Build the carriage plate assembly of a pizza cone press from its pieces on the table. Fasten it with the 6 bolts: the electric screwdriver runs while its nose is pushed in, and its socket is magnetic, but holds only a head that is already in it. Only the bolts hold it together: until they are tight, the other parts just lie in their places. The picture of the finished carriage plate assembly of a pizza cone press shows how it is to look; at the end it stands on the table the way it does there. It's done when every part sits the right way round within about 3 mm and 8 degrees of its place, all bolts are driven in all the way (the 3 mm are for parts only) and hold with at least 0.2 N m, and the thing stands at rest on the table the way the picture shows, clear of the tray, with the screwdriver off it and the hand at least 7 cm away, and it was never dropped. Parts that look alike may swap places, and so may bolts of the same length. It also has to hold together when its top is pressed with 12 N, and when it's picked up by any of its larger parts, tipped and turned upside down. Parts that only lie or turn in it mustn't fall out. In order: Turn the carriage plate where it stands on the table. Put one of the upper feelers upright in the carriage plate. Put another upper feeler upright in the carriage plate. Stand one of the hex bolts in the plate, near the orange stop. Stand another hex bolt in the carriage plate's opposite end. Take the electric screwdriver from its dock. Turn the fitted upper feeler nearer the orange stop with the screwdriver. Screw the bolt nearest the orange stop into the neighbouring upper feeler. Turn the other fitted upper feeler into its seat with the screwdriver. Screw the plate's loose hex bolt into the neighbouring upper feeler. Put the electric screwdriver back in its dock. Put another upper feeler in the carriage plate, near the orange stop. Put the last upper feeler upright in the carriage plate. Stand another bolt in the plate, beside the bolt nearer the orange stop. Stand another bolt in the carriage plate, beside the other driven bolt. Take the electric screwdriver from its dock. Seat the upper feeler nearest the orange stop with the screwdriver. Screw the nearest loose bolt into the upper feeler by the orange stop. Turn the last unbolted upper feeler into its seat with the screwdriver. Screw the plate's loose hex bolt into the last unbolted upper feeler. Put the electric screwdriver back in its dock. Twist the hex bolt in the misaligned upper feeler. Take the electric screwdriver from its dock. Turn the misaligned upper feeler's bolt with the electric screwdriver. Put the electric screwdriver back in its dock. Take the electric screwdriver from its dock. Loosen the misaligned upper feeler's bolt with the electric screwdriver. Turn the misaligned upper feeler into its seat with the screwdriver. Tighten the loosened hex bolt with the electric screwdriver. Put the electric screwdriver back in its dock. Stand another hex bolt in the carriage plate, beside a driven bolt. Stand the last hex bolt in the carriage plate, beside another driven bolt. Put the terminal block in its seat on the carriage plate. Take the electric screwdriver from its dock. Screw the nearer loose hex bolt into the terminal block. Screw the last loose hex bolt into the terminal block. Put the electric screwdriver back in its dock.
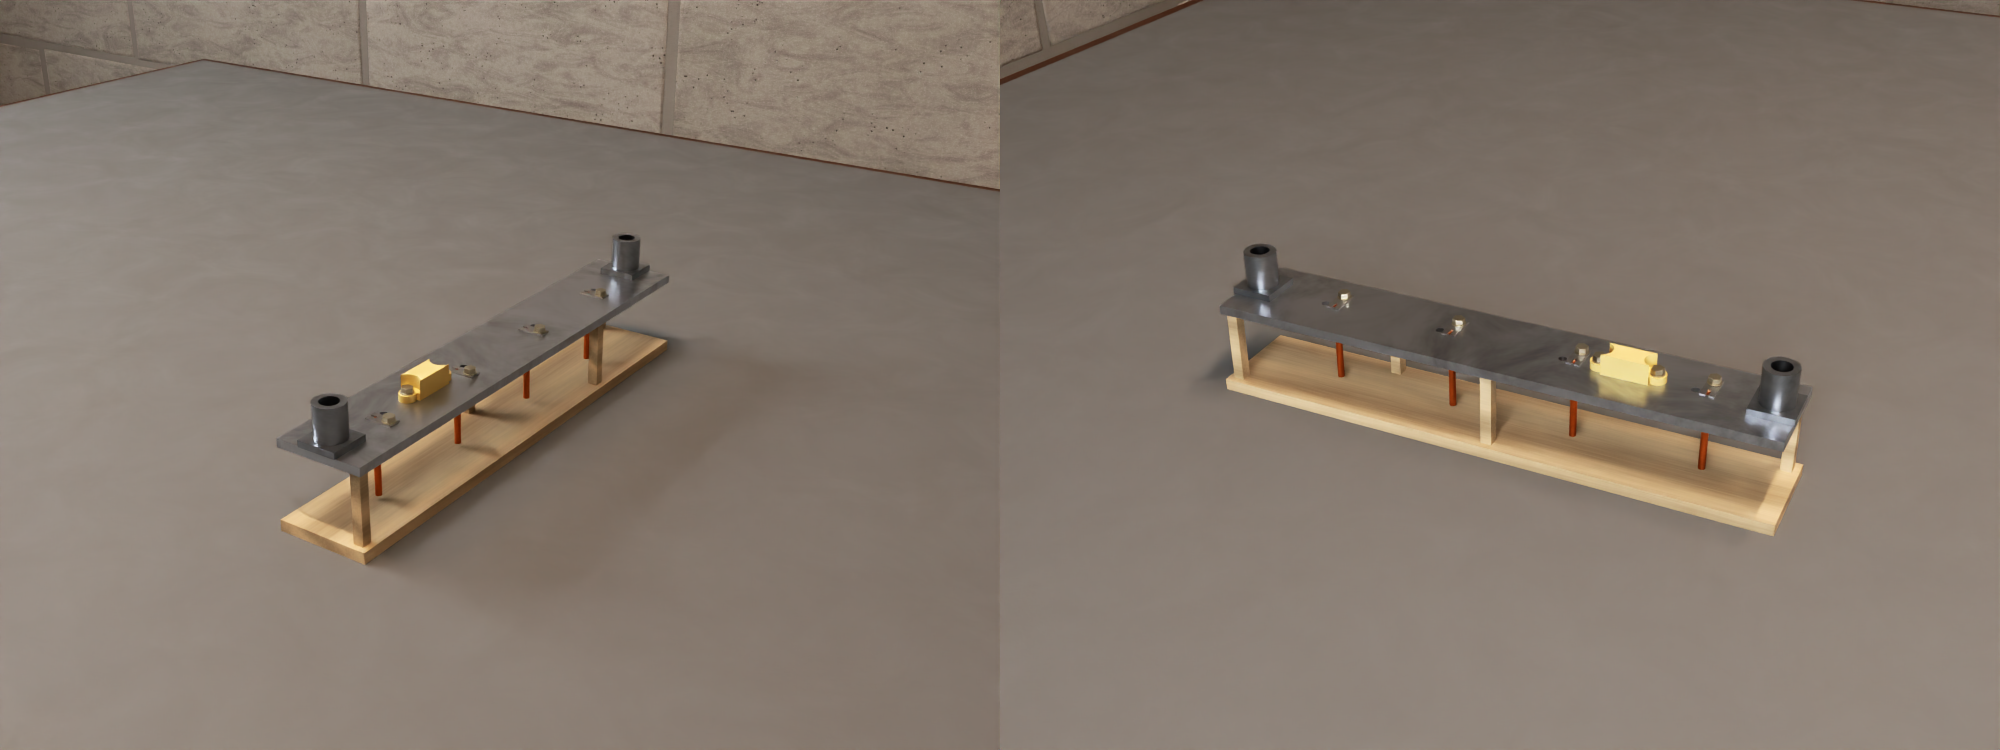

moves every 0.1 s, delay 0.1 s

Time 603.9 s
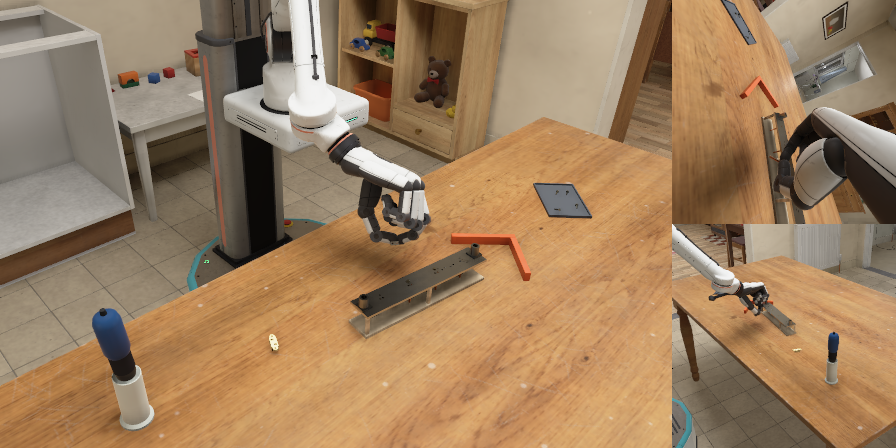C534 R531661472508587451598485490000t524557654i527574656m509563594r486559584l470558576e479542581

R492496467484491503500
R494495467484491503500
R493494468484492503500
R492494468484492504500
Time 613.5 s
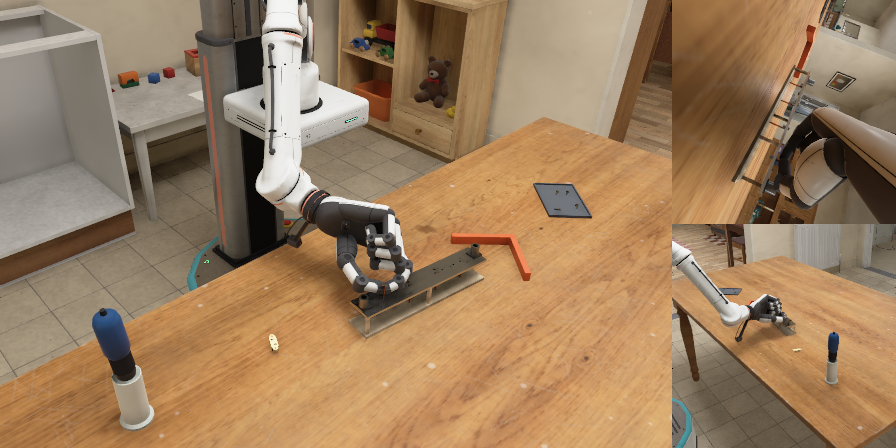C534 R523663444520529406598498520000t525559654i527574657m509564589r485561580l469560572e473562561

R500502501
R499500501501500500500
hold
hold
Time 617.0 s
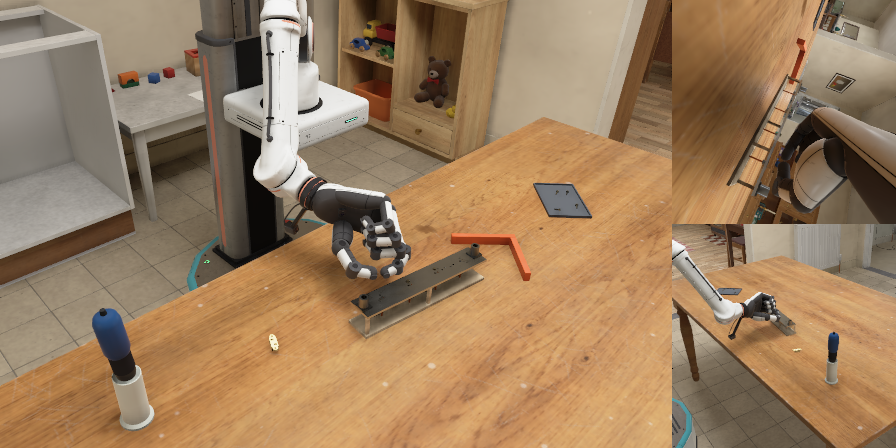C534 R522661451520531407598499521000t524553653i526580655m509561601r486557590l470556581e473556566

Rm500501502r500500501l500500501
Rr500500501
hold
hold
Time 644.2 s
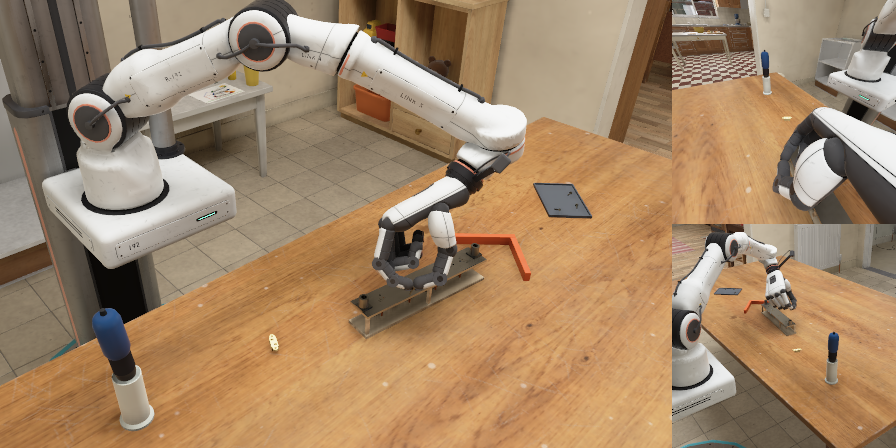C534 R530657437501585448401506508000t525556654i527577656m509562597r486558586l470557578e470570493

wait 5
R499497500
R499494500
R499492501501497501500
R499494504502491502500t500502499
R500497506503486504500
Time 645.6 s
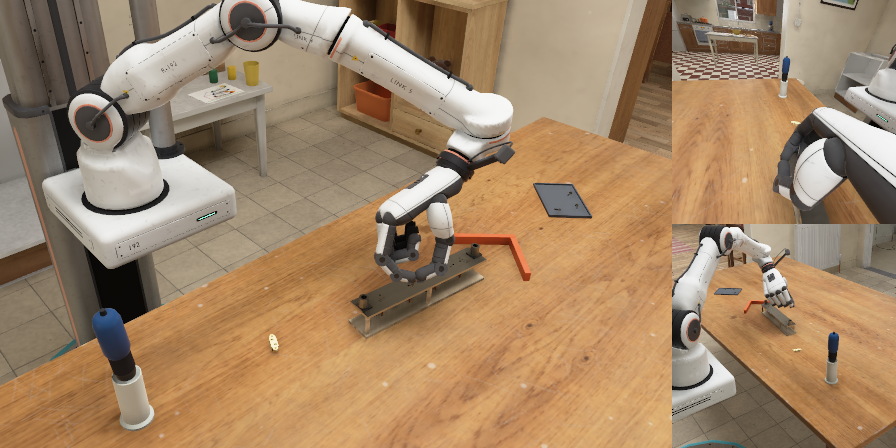C534 R531655439508589454402500483000t525556654i527577656m509562597r486558586l470557578e466563497

R501499506504484504500
R501499505504484504500
R501499505504483504500
R500499505504483504500
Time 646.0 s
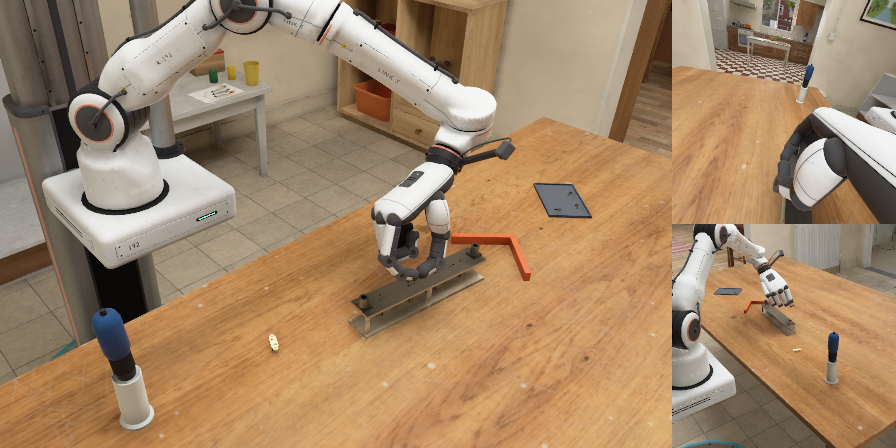C534 R532655441512592463410495458000t525556654i527577656m509562597r486558586l470557578e463557500

R500499506504483503500
R501500506504483503500
R501500507504483503500
R502500507504483503500
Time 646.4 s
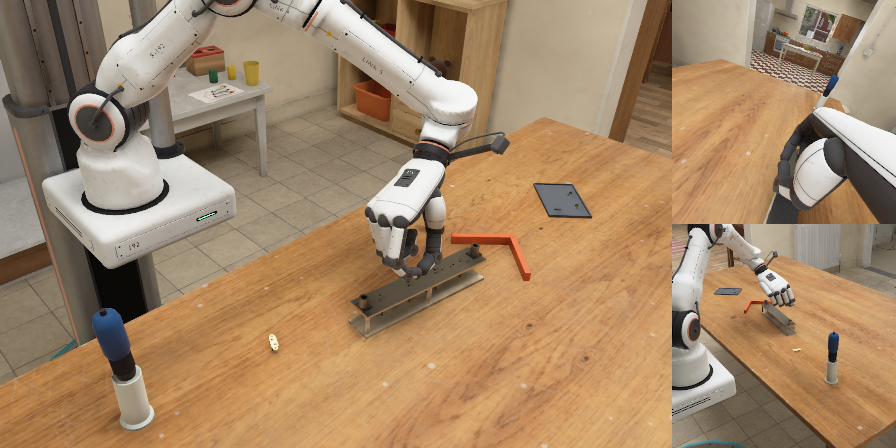C534 R533656444516595473424494435000t525556654i527577656m509562597r486558586l470557578e457551501

R502499506504483503500
R502500505504483503500
R502501506504483503500
R501500506503482503500
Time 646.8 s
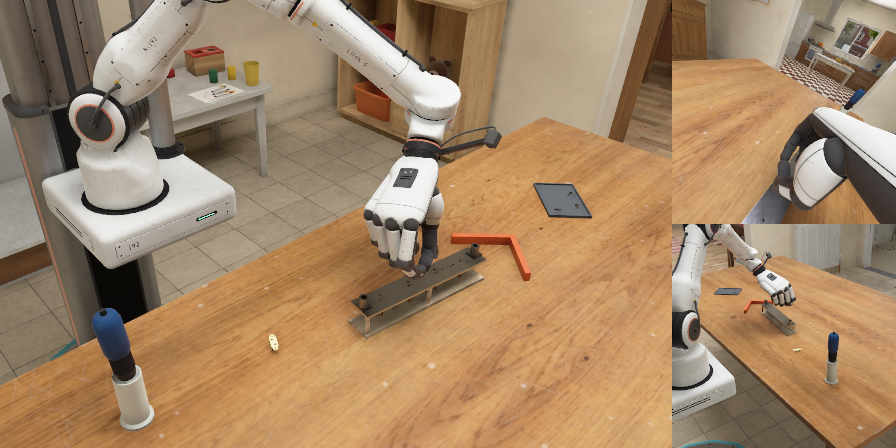C534 R535657446516597483445495417000t525556654i527577656m509562597r486558586l470557578e452546503

R501500506503482502500
R501500506503483501500
R501500506503483502500
R501500506503482502500
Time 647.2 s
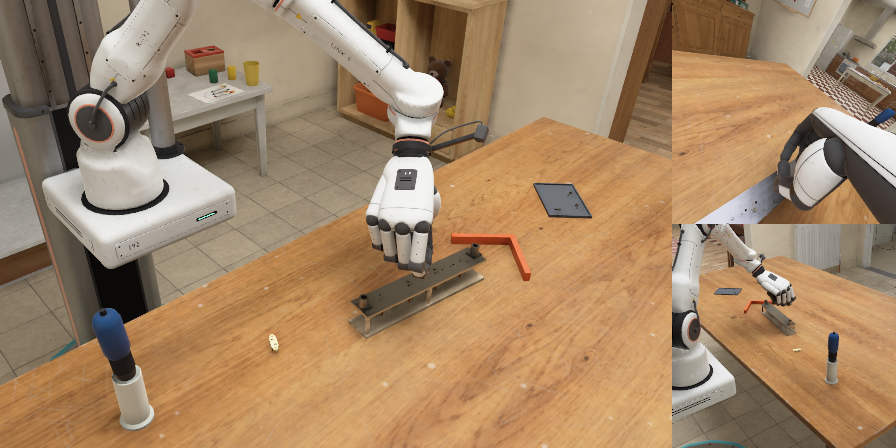C534 R537658449516598492470497405000t525556654i527577656m509562597r486558586l470557578e447541503

R502500506503482501500
R502500507502482501500
R502500507502482501500
R502500507502483500500
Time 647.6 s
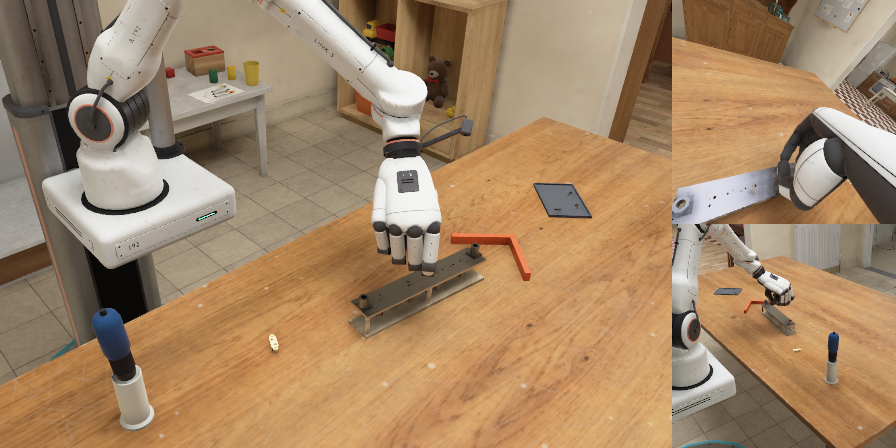C534 R538658452514599499494500400000t525556654i527577656m509562597r486558586l470557578e442538503

R503500507502483500500
R503500506501482500500
R503500506501482499500
R503500507501482499500
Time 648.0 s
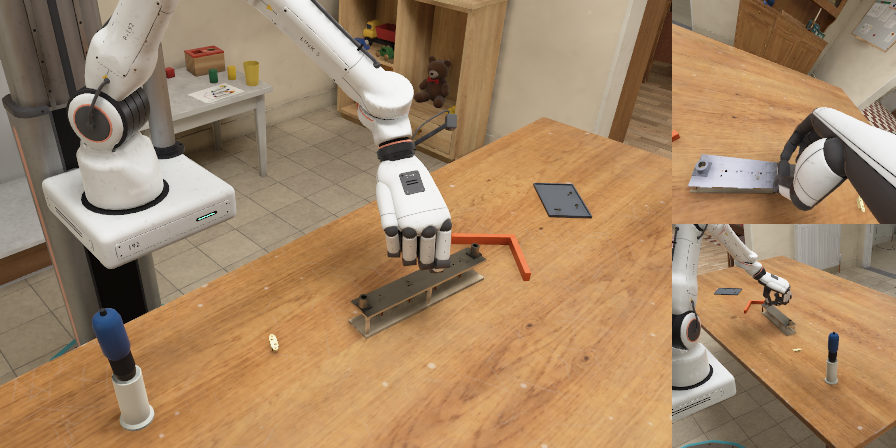C534 R541659455511599506525503403000t525556654i527577656m509562597r486558586l470557578e438535502

R502500507500482499500
R502502506500484499500
R502506507500487499500
R502507505500492498500
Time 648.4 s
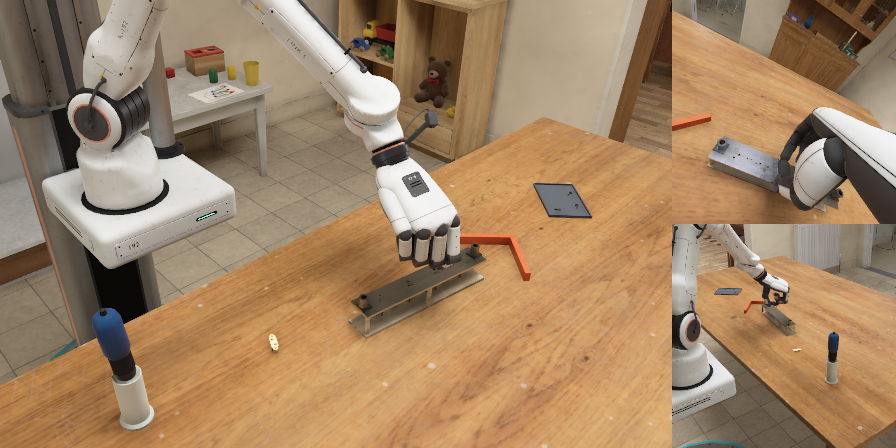C534 R543660458509599509550503413000t525556654i527577656m509562597r486558586l470557578e435534501

R499506502500497499500
R498503500
R499500500501500499500
R499499500
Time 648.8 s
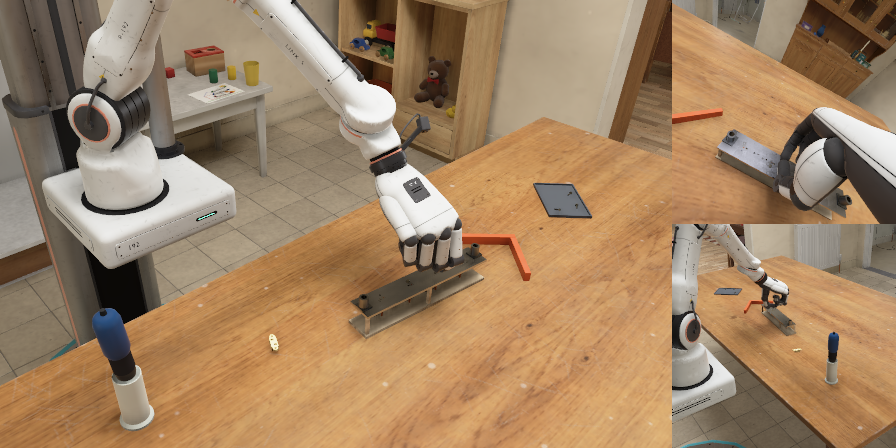C534 R543663460509599509556502417000t525556654i527577656m509562597r486558586l470557578e436534500

hold
hold
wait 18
R499500500i500498499m500500499r500500499l500500499
R500501501m500500498r499501498
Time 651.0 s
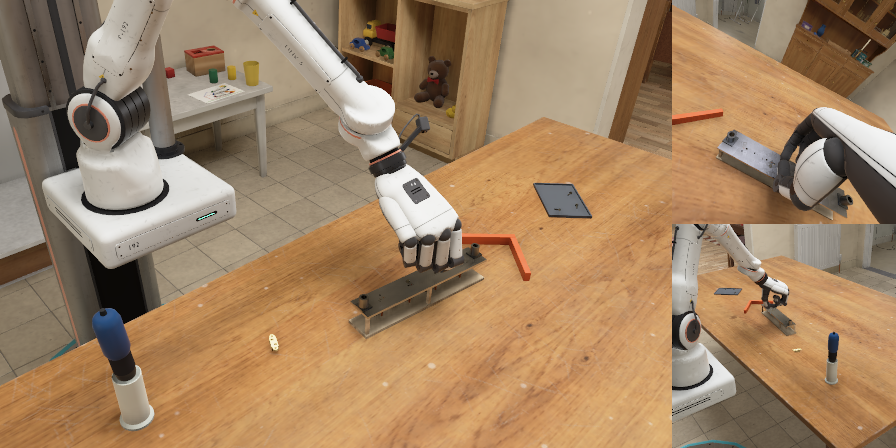C534 R543663460510599510556503417000t525556654i527577656m509562597r486558586l470557578e435534500

R502502502499500500500m500500497r499501497l500500498
R504504503
R504505503m500501498r500501498l501501498
R502505502
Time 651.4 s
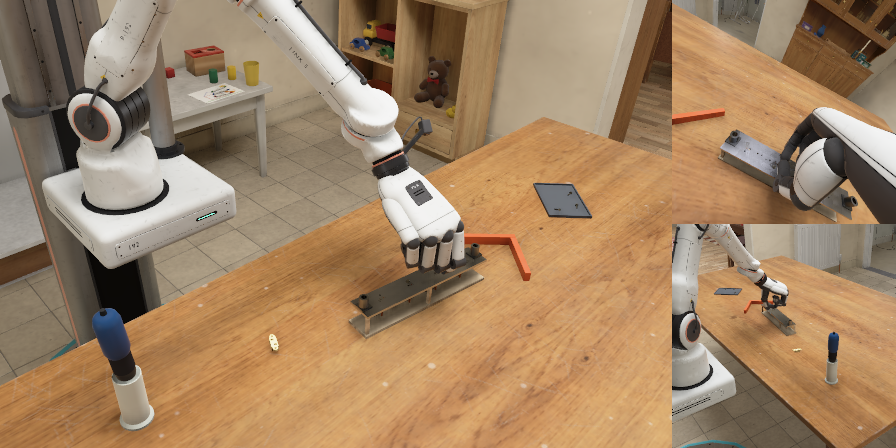C534 R545665461510599509556502417000t525556654i526577656m509562594r485559584l469557576e437535500

R500504501
Rm500500499
hold
Rt500503499
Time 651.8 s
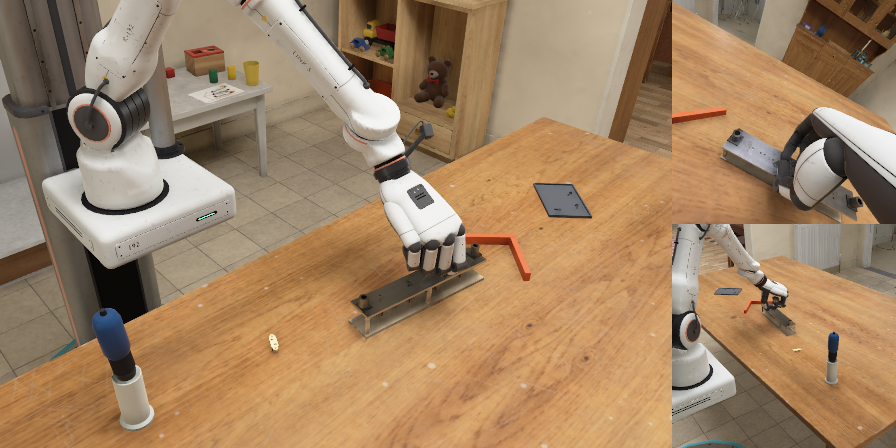C534 R546667461510599509556502417000t525556654i526577656m509563593r486560583l469558575e439536500

R499499499
hold
hold
hold
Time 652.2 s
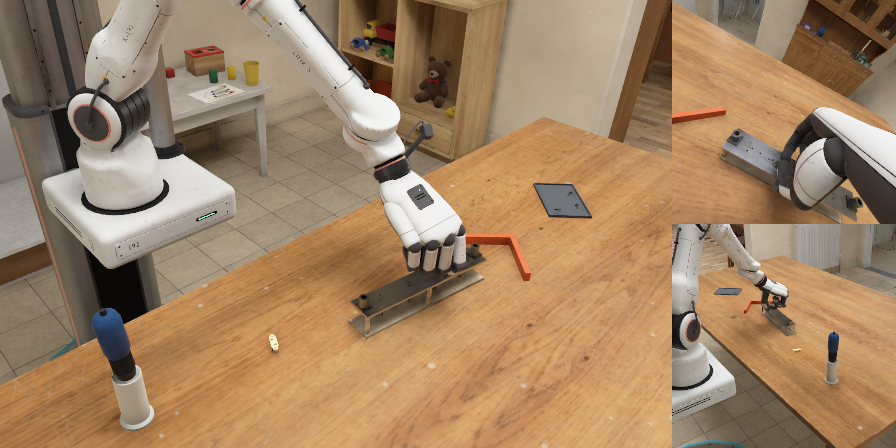C534 R546667461510599509556502417000t524557654i526577656m509563593r486560583l469558575e439536500

hold
R499500501500499500500
hold
R498500500
Rt501503499
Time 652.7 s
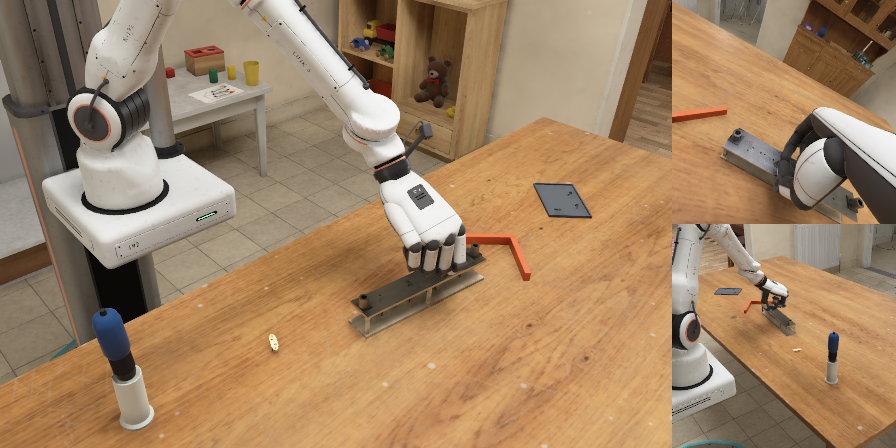C534 R546667461510599509557502418000t524556654i526577656m509563593r486560583l469558575e439536500

R499500500
hold
Ri500498500
Rt501503498
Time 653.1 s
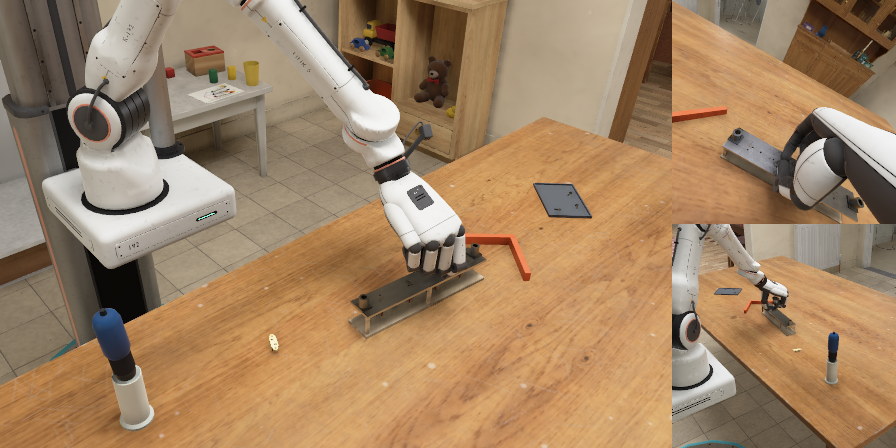C534 R546667461510599509557502418000t525556655i526576656m509563593r486560583l469558575e439536500

hold
hold
R499500501501501500500
hold
